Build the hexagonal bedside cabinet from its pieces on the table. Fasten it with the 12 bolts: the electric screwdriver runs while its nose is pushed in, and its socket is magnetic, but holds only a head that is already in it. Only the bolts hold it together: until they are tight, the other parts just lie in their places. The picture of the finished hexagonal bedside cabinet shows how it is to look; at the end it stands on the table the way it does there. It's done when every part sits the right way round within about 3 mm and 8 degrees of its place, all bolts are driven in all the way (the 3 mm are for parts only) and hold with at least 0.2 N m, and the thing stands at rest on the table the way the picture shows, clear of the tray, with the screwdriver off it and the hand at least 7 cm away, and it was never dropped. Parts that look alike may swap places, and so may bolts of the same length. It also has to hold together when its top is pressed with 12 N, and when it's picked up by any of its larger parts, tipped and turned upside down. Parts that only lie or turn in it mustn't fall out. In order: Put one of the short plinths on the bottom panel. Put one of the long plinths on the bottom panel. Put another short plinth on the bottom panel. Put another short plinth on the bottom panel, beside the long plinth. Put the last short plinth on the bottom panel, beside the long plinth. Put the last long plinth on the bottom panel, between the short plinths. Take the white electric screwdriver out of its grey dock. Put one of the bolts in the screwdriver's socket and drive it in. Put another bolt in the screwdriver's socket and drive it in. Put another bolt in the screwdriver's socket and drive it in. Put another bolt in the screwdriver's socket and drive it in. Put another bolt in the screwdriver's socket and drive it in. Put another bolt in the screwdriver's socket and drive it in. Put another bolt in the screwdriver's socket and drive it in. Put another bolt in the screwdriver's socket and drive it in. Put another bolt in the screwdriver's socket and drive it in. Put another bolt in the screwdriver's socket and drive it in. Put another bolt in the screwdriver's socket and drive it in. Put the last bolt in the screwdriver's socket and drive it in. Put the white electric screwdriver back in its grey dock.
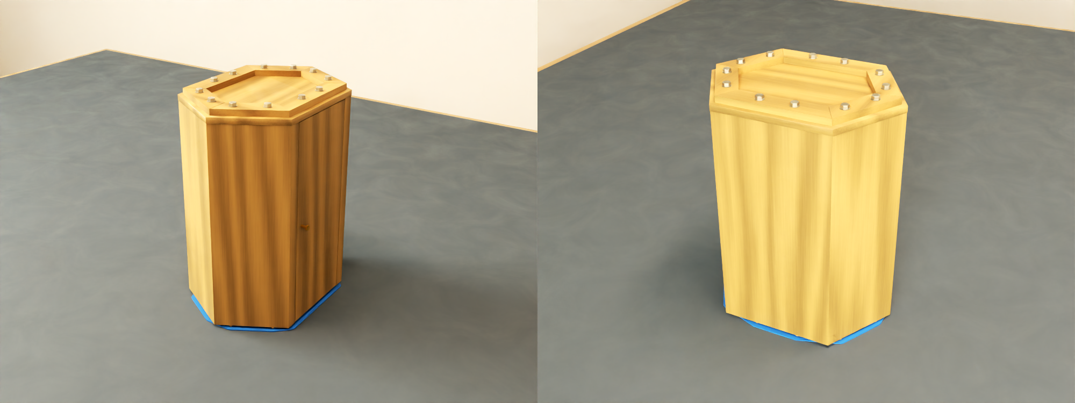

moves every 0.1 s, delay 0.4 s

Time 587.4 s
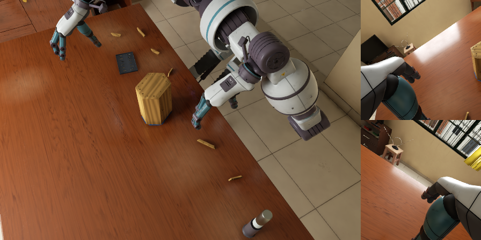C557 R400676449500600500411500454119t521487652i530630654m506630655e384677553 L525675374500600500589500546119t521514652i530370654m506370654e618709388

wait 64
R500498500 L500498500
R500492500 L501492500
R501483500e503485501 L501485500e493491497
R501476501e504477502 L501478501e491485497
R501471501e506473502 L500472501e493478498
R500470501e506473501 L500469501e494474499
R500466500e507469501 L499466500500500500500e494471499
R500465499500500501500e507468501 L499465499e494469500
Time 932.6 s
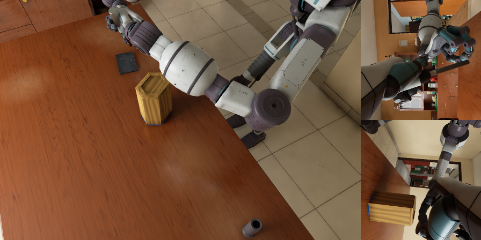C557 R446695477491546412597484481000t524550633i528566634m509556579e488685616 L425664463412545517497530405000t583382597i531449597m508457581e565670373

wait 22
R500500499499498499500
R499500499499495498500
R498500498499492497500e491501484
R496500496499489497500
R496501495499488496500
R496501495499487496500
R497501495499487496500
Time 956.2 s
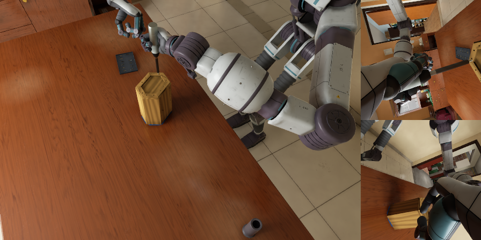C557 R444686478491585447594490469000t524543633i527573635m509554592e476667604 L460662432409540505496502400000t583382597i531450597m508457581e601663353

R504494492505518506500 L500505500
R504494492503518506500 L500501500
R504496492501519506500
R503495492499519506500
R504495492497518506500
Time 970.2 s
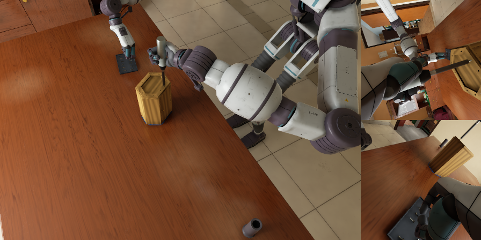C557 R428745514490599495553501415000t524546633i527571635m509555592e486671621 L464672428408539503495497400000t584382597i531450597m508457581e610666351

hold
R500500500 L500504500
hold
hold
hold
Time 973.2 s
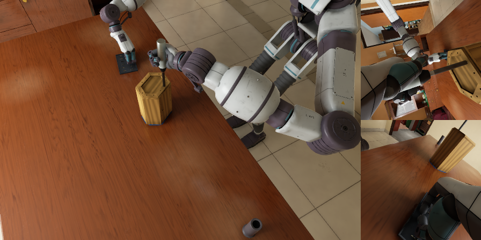C557 R430754516501600498548498412000t524546633i527571635m509555592e486676618 L464675428408540503495497400000t583382597i531450597m507457581e610671352

hold
R499503500t500504500i500496501
Rt500501499i500499500
R499503501t501503498i501497499m500499497
Rt501504497i501496498m500499496
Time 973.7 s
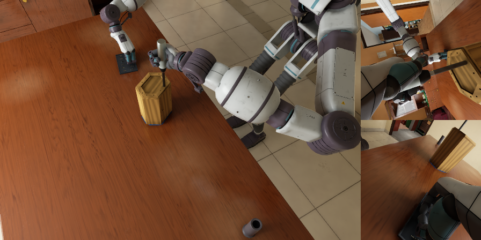C557 R430755515501600498548498412000t524549633i528567635m509555592e486676618 L464675428408540503495497400000t583382597i531450597m507457581e610671352

Rm500500496 L500505500
Rm500500496
Ri500497499m500500496
Rm500500496
Rm500500496
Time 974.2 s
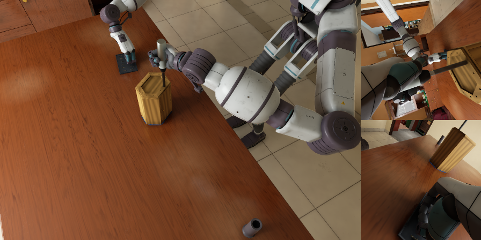C557 R430755515501600498548498412000t524550633i528566635m509554589e486676618 L464675428408540503495497400000t583382597i531450597m507457581e610671352

Rm500500496 L499505501
Rm500500496
R499503500m500501497 Li501500493m500496493
Lm500496492
Rm500501499 L500505500
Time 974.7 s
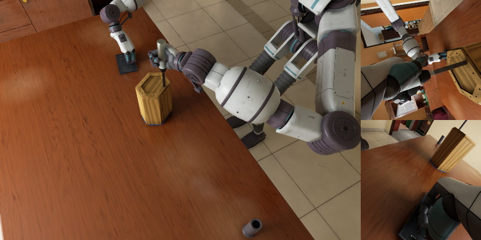C557 R430755515501600498548498412000t524550632i528566635m509554583e486676618 L464675428408540503495497400000t583381597i531451596m507458580e610671352

hold
hold
Re521559492
hold
Rt501504498
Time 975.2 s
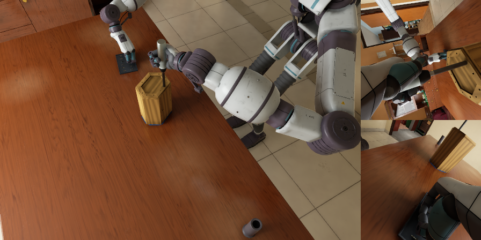C557 R430755515501600498548498412000t524550632i528566634m509556579e486677618 L464675428408540503495497400000t583381597i531451596m507458580e610671352

hold
Rt500503499i500499500m500500501
Rm500500502
Rt501503499m500499503
Rm500499503
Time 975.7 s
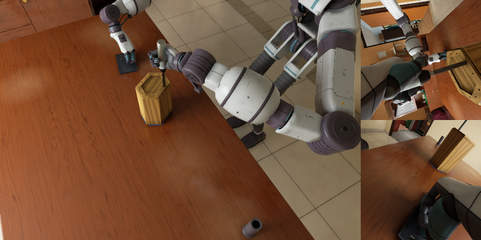C557 R430755515501600497548497412000t524550632i528566634m509556579e490691616 L464675428409540503495497400000t583381597i531451596m507458580e610671352

hold
hold
hold
hold
hold
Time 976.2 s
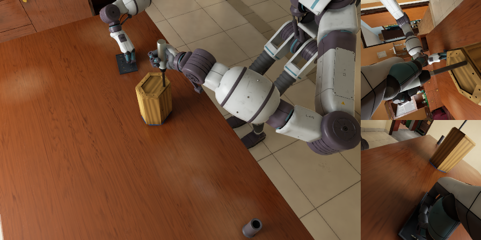C557 R430755516501600498548498412000t524550633i528566635m509555582e491691616 L464675428408540503495497400000t583381597i531451596m507458580e610671352

hold
hold
Rm500500501
hold
hold
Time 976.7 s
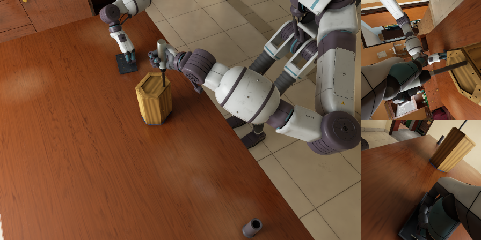C557 R430755516501600498548498412000t524550633i528566635m509555583e491691616 L464675428408540503495497400000t583381597i531451596m507458580e610671352

hold
R500502500 L501504497503500502500
R500500500 L503503493506500504500
R500496499 L507501487511500507500
R499492499500500501500 L509500483515500509500
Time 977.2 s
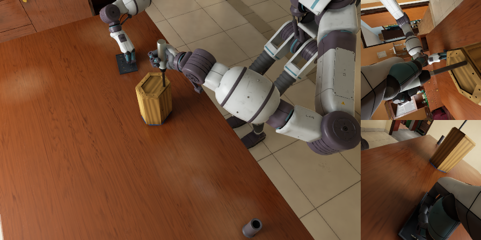C557 R430755516501600498548498412000t524550633i528566635m509555583e491691616 L464675428408540503495497400000t583381597i531451596m507458580e610671352

R498487498499500503500t501503498i501497499m500500499 L510501479518500510500
R498485498499500504500t501504498m500501498 L510502479518500510500
R498485498499500504500m500501497 L509503481517500510500
R497487498499500503500m500501497 L508503483514500509500
R497490498499500503500 L506501488509499506500
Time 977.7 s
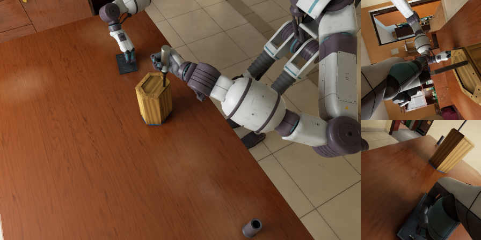C557 R429753515500600498548498412000t524550633i528566635m509555583e491691616 L467674422405531509495513401000t583381597i531451596m507458580e617678353

R498493499499500502500 L503498493505499503500
Rm500500499 L501495497
L501493498
L501493499500500500500
L501494499
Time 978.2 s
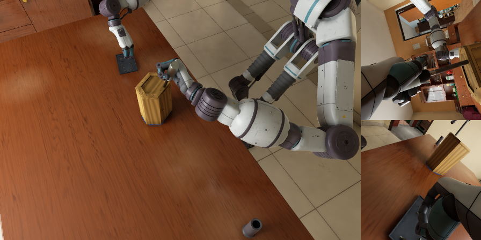C557 R428746514493600496548500412000t525550633i528566635m509556580e491688618 L471673414402516514492535407000t583382597i531451596m507458580e627698361

hold
hold
hold
hold
hold
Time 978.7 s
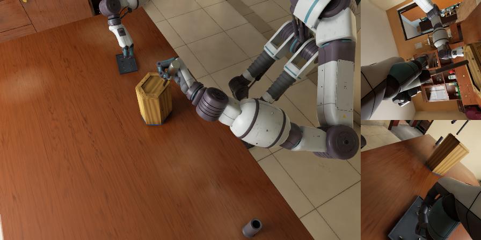C557 R428746514493600496548500412000t525550633i528566635m509556579e491688618 L471670413402515514492536407000t583382597i531451596m507458580e627699361

L501499500
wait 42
R501496500499499501500 L499497500
R501491500498498503500 L498493501
R503483499495497505500 L494488506499500497500
R505476499492496507500 L489485512499501496500
R507468497490493509500e508489518 L480482520499501495500
R509464494488492510500 L472482527498501494500
R510460491487491511500 L466483534498501493500
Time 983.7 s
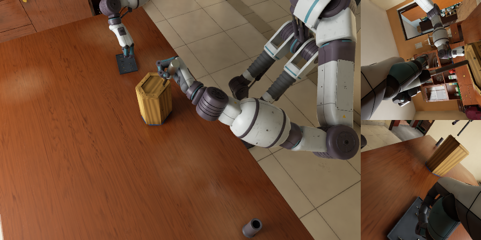C557 R428744514491599494549499413000t525550633i528566635m509556579e491688619 L471669413402515514492536407000t583382597i531451596m507458580e627698360

R512462490486491511500 L463487538498501492500
R514462487486491512500 L461489540498501491500
R515462484486491512500 L461491541497502491500
R517464481486490512500e506497509 L462494541497502492500
R518466479486490512500 L462498541498501492500
